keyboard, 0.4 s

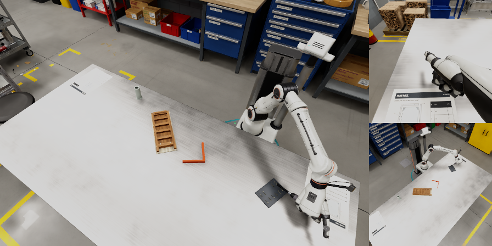R 653 1068 261, 49 84 -21, -71 25 -66, 0, tips 92 135 113, 32 55 91, 8 51 81, -17 51 73, -40 58 90. Base. Camera 1847, 0 78 63, 100 0 0

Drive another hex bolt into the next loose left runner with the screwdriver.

> a2 f1 w3
